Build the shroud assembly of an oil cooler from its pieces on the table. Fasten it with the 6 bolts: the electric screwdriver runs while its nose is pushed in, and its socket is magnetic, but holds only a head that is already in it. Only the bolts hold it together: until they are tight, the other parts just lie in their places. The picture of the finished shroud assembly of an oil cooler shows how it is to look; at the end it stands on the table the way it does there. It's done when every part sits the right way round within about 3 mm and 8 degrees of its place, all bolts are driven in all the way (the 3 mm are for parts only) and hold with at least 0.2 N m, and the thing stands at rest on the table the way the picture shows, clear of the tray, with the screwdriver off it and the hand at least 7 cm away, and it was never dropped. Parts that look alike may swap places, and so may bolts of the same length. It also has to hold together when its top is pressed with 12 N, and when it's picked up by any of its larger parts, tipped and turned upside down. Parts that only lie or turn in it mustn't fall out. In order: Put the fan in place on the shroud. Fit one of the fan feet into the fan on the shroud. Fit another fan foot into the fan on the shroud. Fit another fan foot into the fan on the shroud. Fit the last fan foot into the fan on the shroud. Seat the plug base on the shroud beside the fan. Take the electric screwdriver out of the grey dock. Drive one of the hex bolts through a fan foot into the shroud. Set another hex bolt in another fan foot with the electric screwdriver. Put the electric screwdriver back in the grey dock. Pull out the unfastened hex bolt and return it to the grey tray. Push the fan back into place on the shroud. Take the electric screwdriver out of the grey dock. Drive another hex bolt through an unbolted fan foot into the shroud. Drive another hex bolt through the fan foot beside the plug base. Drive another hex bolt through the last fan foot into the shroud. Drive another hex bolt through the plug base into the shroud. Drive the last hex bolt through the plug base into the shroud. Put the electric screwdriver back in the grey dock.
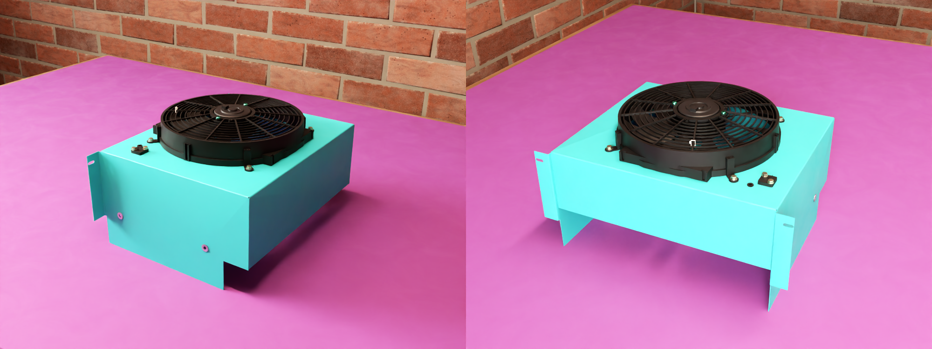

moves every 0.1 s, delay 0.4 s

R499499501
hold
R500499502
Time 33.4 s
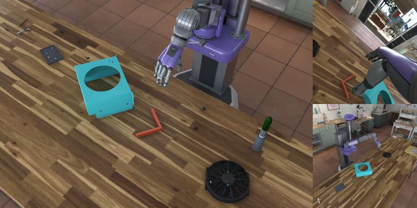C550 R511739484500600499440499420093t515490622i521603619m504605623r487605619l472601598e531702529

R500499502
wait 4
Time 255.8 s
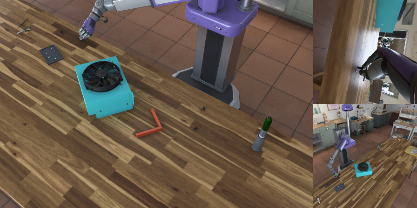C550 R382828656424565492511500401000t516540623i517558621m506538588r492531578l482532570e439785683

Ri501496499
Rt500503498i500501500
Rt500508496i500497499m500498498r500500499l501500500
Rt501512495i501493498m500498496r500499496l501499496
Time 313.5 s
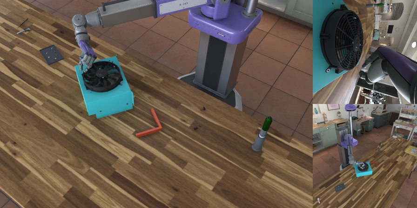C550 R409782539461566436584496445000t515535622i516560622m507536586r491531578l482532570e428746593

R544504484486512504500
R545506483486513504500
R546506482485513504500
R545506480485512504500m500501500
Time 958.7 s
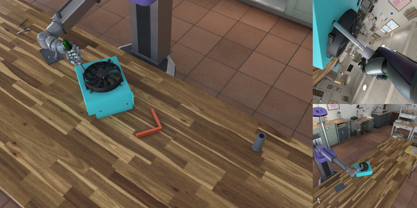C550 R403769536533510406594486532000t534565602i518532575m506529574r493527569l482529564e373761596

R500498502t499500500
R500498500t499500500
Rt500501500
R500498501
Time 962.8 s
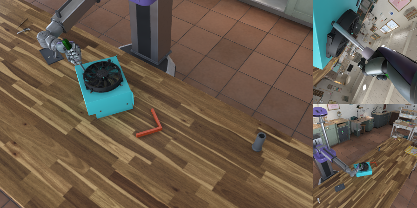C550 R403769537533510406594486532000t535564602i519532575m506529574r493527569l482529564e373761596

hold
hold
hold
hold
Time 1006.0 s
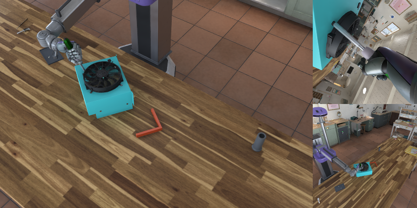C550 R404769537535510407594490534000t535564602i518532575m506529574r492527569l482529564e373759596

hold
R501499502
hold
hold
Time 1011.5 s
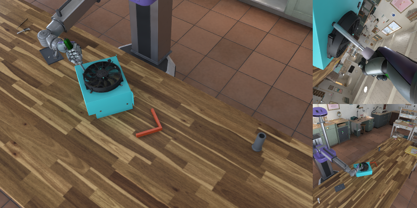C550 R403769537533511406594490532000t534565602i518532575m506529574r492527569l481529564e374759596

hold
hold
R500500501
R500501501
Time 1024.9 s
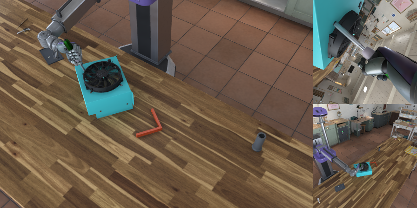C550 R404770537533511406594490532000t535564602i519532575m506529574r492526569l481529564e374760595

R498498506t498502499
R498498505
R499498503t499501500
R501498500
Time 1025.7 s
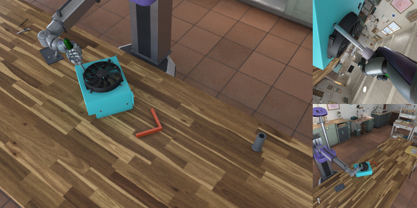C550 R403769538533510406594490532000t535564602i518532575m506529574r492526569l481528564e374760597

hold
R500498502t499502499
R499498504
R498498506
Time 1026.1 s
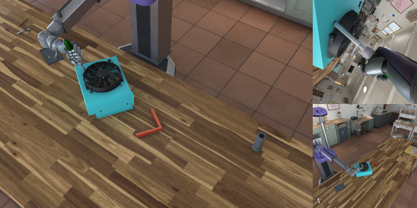C550 R404770536533511406594490532000t535564602i518532575m506529574r492526569l481529564e374760595

R498498506t498502499
R499498505
Rt499501499
R500498501
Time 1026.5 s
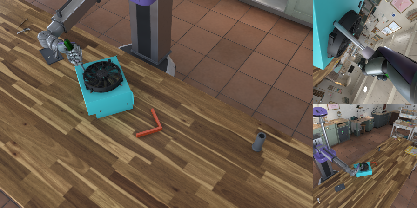C550 R404770537533511406594490532000t535564602i518532575m506529574r492526569l481529564e374760596

R501498499
R501498499l501500491
hold
hold
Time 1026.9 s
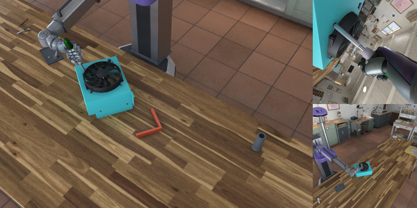C550 R403769538533510406594490532000t535564602i518532575m506529574r492526569l481528564e374760597

hold
hold
Rt499502500
hold
Rt498502499l502501491
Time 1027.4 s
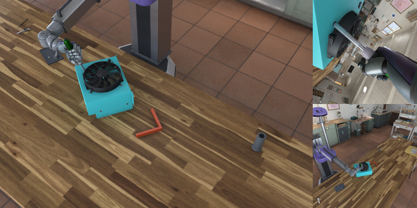C550 R404769537533510406594490532000t535565602i518532575m506529574r492526569l481528564e374760596

R500498501
R500498500
R500498499t498502499
R501498499
R501498499t498502499l501500491
R500498501
R499498503
R498498505
R498498506t498503499
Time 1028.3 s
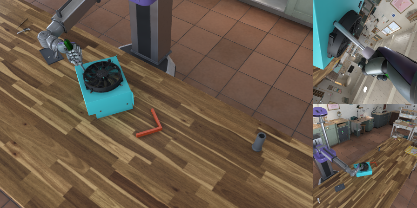C550 R404769536533511406594490532000t535565602i518532575m506529574r492526569l481529564e374760595

R499498505
R499498504l501501492
R500498502t498503498
R500498500
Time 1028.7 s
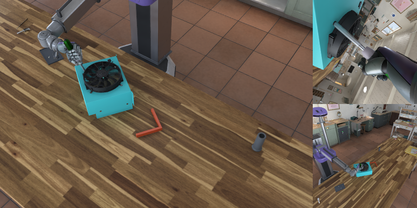C550 R403769537533511406594490532000t535565602i518532575m506529574r492526569l481528564e374760597

R501498498t499502498
R502498498
R502498498
R501498498
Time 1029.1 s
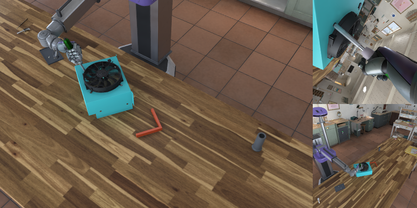C550 R403769538533510406594490532000t534565602i518532575m506529574r492526569l481528564e374760597

R500498500
R499498503t498502499
R498498505
R498498506
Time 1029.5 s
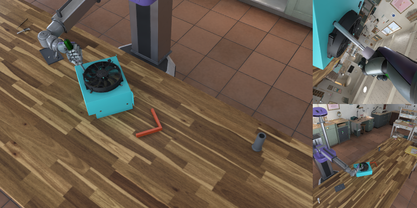C550 R404769537533511406594490532000t535565601i518532575m506529574r492526569l481529564e374760595

R499498506
R499498505t498502500
R499498502
R500498499
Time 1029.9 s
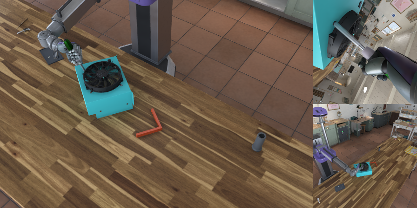C550 R404769537533511406594490532000t534565601i518532575m506529574r492526569l481529564e374760597

R501498499t499501499
R501498500t500501499l502500492
hold
hold
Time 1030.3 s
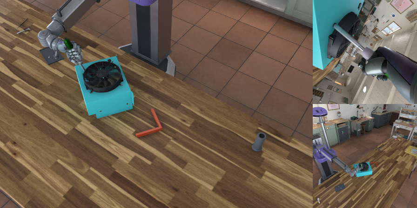C550 R403769538533510406594490532000t534565602i518532575m506529574r492526569l481529564e374760597

hold
Rt498502499
hold
hold
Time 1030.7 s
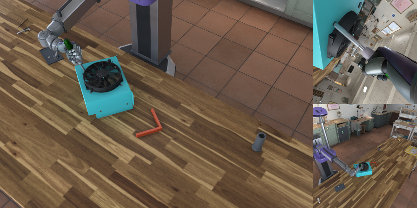C550 R404769537533510406594490532000t535565602i518532575m506529574r492526569l481528564e374760596

R500498500
R501498499l501501492
R501498499
R501498499
R500498500
R499498502t498502498
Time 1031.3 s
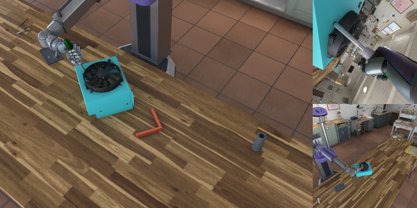C550 R404769537533511406594490532000t535565602i518532575m506529574r492526569l481528564e374760596

R498498505
R498498506l501501493
R499498505t498502499
R499498505
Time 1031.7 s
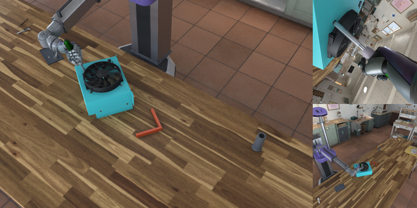C550 R404769537533511406594490532000t535565602i518532575m506529574r492526569l481529564e374760596

R499498503t498502500
R500498500
R501498498t499501500
R502498498
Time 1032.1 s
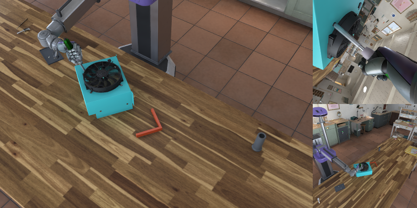C550 R403769538533510406594490532000t534565601i518532575m506529574r492526569l481529564e374760597

R501498498
R501498498
R500498500
R499498502
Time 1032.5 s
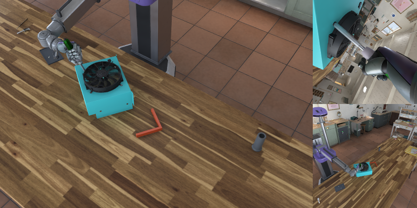C550 R404769537533510406594490532000t535565602i518532575m506529574r492527569l481529564e374760596

R499498504
R499498505
R498498506l502500492
R498498505t499502499
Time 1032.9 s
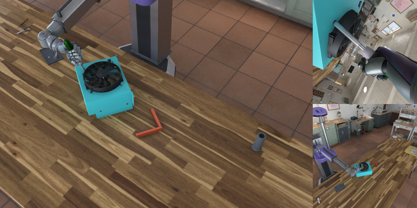C550 R404769537533511406594490532000t535565602i518532575m506529574r492527569l481529564e374760596

R499498502
R500498500
R501499499
hold
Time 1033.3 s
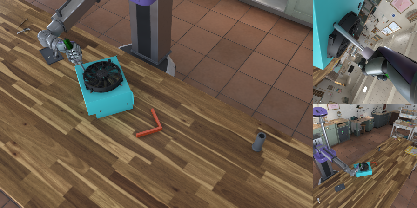C550 R403769538533510406594490532000t535565602i518532575m506529574r492527569l481529564e373760597

hold
hold
R500498501
Rl502501493
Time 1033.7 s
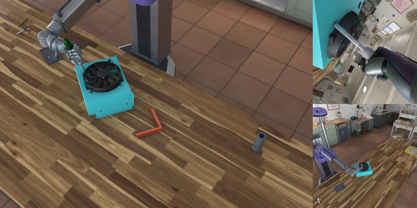C550 R403769537533511406594490532000t535565602i518532575m506529574r492527569l481528564e373760596

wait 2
R500498500t498502499
R501498499
R501498499
R501498499
Rt498503499
R500498502
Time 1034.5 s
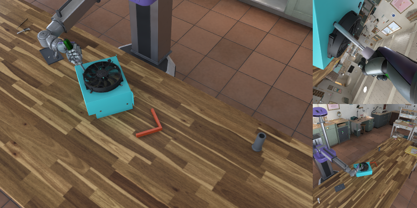C550 R404769537533511406594490532000t535565602i518532575m506529574r492527569l482529564e374760596

R499498504
R499498506
R499498506
R499498505t498503498
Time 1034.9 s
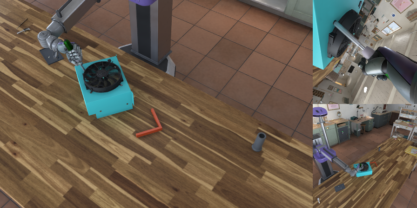C550 R404769536533511406594490532000t535565602i518532575m506529574r492527569l482529564e374760596

R499498503
R500498500
R501498498
R501498497
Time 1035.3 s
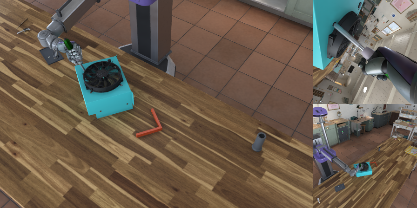C550 R403769538533510406594491532000t534565602i518532575m506529574r492527569l481529564e374760597

R501498498t498502498
R501498498
R501498500
R500498502
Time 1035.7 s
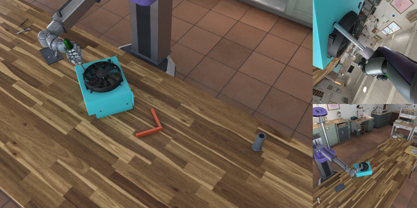C550 R404769537533510406594490533000t534565602i518532575m506529574r492527569l481529564e374760596

R499498505
R498498506
R498498505t499502499
R498498505
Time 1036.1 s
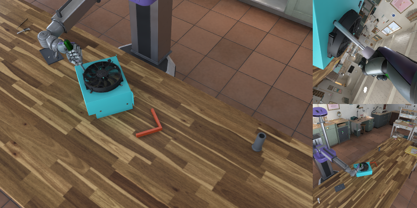C550 R404769536533511406594490532000t534566601i518532575m506529574r492527569l482529564e374760596

R499498503
R500498501t499502500l502500493
R501498499
R501498499
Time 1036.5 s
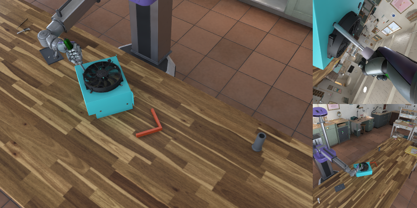C550 R403769538533510406594490532000t534565601i518532575m506529574r492527569l481529564e373760597

Rt498502499
hold
hold
hold
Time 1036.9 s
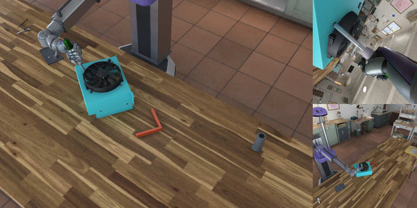C550 R403769537533510406594490532000t535565602i518532575m506529574r492527569l482529564e374760596

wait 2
R500498501
R501498500
R501498499t498502498
R501498498
hold
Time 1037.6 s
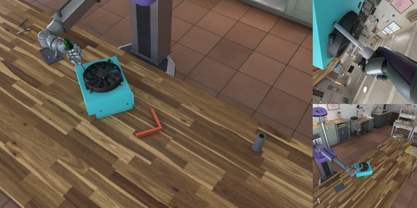C550 R404769537533510406594490532000t534565602i518532575m506529574r492527569l482529564e374760596

R500498502t498502499l502501493
R499498504
R498498505
R498498505
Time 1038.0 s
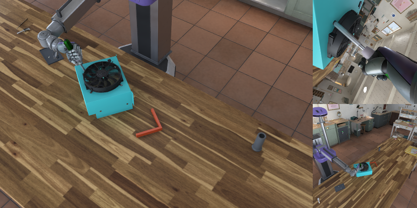C550 R404769536533511406594490533000t534566601i518532575m506529574r492527569l482529564e374760595

R499498505t498502500
hold
R500498501t499502500
R501498499
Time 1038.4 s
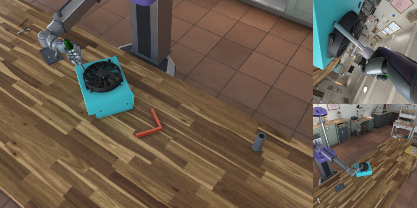C550 R403769537533511406594490532000t534566601i518532575m506529574r492527569l482529564e374760597

R501498498
R501498498t498503498
R501498498
hold
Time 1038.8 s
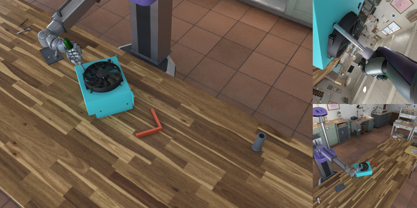C550 R403769538533510406594490532000t534565603i518532575m506529574r492527569l482529564e374760597

R500498502
R499498504
R498498505
R498498505
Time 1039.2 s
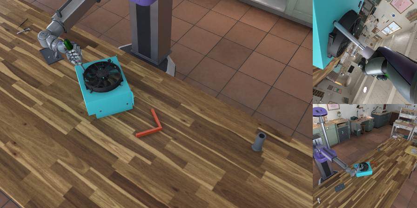C550 R404769536533511406594490533000t534565602i518532575m506529574r492527569l482529564e374760595

R499498505
hold
R500498501t499502498
R500498499l502501494
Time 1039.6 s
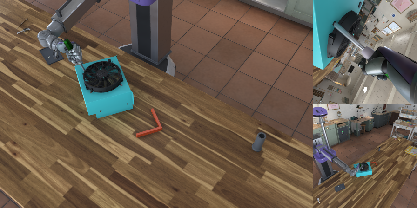C550 R403769537533510406594490532000t534565602i518532575m506529574r492527569l482529564e373760597

R501498499
hold
hold
hold
